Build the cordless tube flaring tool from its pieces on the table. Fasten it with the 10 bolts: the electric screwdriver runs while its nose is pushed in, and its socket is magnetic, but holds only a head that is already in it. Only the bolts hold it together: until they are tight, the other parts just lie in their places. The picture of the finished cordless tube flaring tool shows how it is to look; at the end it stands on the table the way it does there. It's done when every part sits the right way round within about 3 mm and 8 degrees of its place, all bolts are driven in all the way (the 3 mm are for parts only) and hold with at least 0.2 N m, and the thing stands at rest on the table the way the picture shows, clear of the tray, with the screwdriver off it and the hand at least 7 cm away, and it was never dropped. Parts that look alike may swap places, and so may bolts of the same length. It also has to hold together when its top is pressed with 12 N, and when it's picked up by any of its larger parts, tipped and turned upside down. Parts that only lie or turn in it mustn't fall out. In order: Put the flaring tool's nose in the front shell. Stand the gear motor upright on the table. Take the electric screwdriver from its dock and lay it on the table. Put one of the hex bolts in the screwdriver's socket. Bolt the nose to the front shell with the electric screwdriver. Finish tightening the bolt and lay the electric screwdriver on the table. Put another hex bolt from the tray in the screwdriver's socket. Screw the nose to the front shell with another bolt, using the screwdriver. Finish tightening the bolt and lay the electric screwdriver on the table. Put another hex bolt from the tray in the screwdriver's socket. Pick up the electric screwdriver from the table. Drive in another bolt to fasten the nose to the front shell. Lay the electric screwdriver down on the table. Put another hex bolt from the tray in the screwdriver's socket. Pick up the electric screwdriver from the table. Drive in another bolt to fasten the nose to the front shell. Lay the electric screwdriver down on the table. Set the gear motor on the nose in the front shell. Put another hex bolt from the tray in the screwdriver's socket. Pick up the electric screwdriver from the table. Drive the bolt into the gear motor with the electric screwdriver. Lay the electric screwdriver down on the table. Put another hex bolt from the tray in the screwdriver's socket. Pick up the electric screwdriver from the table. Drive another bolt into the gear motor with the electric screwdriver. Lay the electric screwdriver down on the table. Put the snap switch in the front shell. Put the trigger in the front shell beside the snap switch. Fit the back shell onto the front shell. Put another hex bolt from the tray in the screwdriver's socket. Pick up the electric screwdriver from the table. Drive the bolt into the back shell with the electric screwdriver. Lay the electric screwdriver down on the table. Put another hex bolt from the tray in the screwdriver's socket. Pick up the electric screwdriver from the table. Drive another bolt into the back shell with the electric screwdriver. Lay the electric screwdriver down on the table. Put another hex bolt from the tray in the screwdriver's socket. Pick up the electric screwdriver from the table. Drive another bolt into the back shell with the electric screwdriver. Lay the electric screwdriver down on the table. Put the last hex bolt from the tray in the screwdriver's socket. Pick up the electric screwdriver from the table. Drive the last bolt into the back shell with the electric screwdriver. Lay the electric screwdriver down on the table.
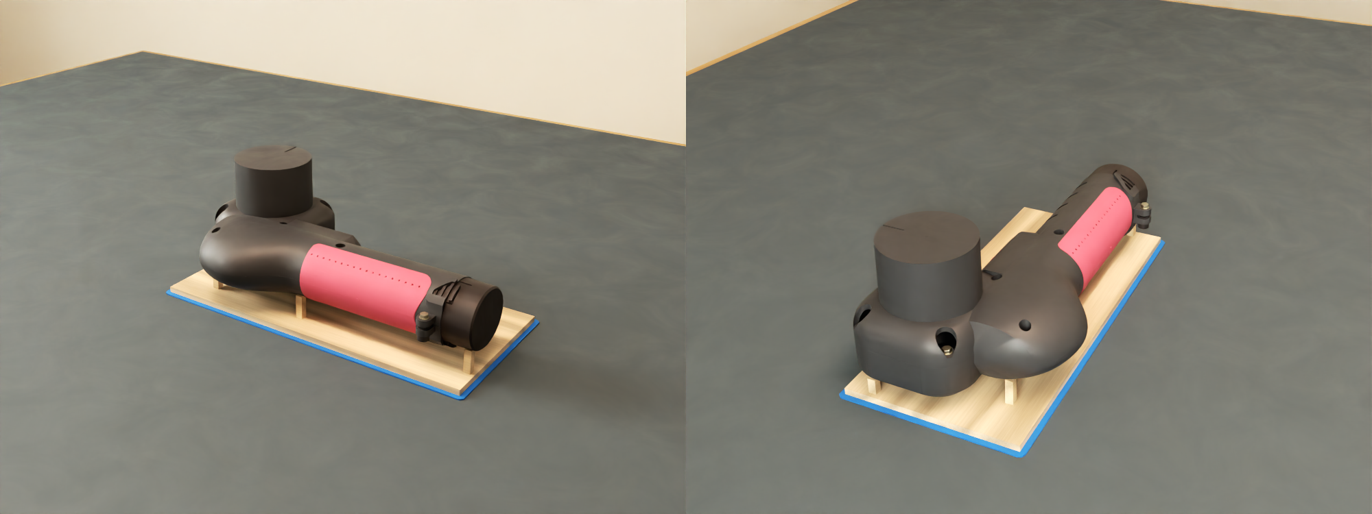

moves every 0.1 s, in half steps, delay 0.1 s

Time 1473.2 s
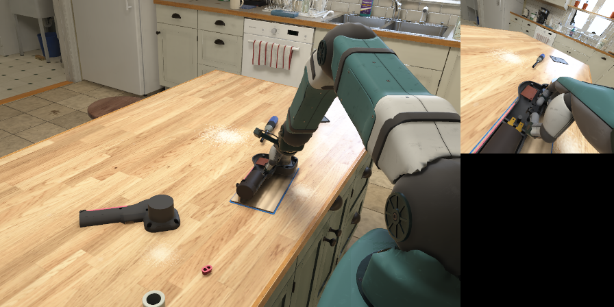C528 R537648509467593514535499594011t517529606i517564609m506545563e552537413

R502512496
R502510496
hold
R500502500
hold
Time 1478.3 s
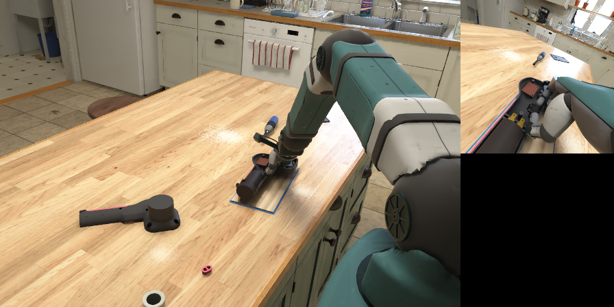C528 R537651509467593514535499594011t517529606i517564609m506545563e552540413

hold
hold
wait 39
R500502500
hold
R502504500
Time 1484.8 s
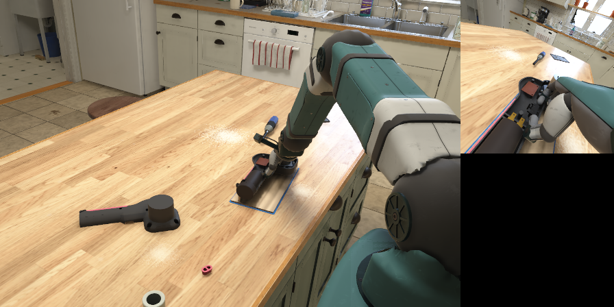C528 R537652509467593514535499594017t517524606i517568609m506545563e553540414

hold
Rt499499501
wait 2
R500496500
R500480498
R504462498502500500500t499494500i499507499m500499504
R515456493506498497500t500496500m500499506
R525462490507498495500m500500506
R525474492507498495500m500500506
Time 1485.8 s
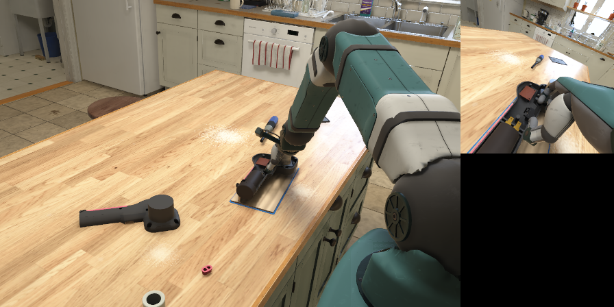C528 R538646508468593515534497594024t516520606i517573608m506544566e553534412

R517482493m500500505
Rm500499505
R502498500
hold
R500500500
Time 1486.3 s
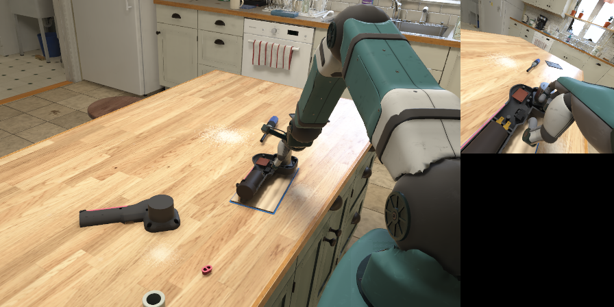C528 R542642507470594518533493594025t516519606i516575608m506543574e555530411

hold
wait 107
Rt500500501i500500501
Rt501496508i500506509m500501509
Rt501487515i501518516m499511531
Rt500476516i502523515m498540547
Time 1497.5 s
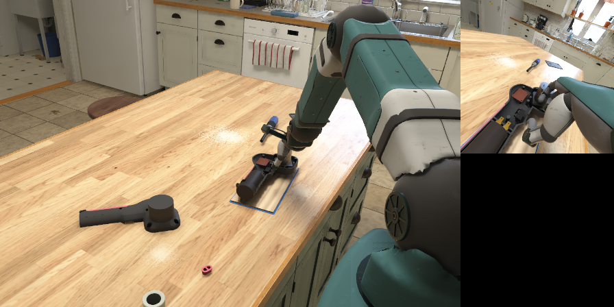C528 R542642507470594518533493594029t517517611i516579614m506543580e555530411

Rt500474509i504522506m498553540
Rt500481502i502512500m499547519
Rt498491499i503507499m500526503
R502498504m500520499
Ri503504499m500522498
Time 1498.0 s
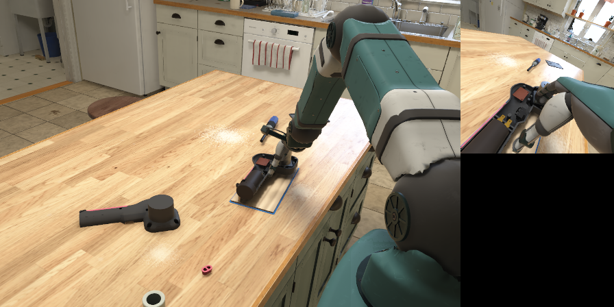C528 R542642506470594517533493594094t516488623i520604625m504591626e555530411

Rm500523497
Ri501503499m499524495
Ri500502499m499525494
R499486508i499500500m499527493
R498466502m499528492
R487450489500496498500t500510501i499485501m500500497
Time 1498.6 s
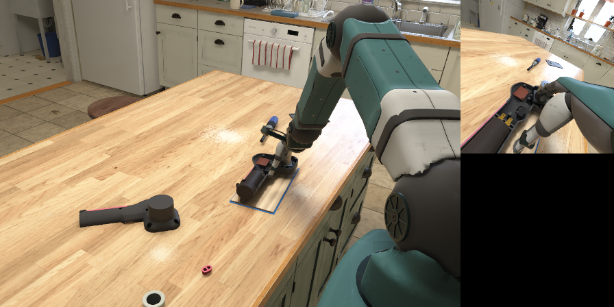C528 R542642505470594517533494594096t515488623i522607624m504598628e555529411

R471444467496490496500t500511501i499488501m501495498
R453464442489484493500t500514501i500487500m501488500
R442484427485480491500t500505500i500496500m500488501
R437498422483476488500t500505500i500496500m500495500
R437504420481476488500m500495500
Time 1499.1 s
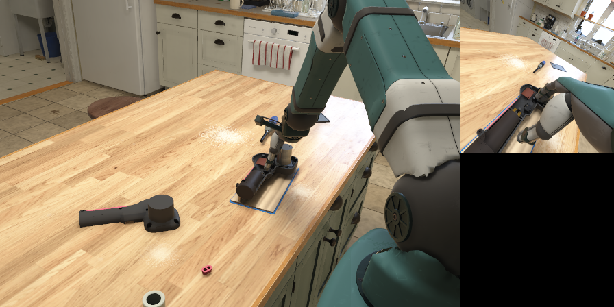C528 R533633492474596507522499597075t515501624i521591625m504593625e550515404

R439504418481476488500t500505500i500497500m501500500
R443504419483476488500t500511500i500494500m500497500
R447504419483474488500t499500500i500501500m500498500
R451508419481474488500t500497500i500502500
R453508417481474488500t500495500
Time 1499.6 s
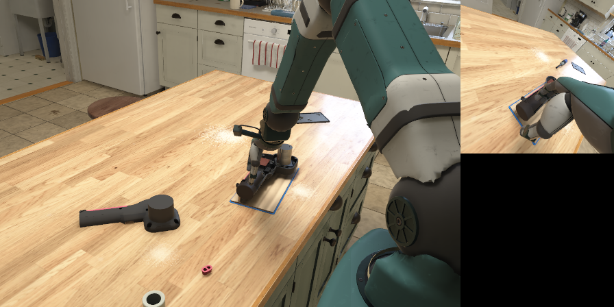C528 R521634473483598489503511599063t515509624i521586625m504590625e544509399

R455508416481472488500
R456506414481472488500
R456506412481472488500
R456506410481470488500
R460508410481468486500
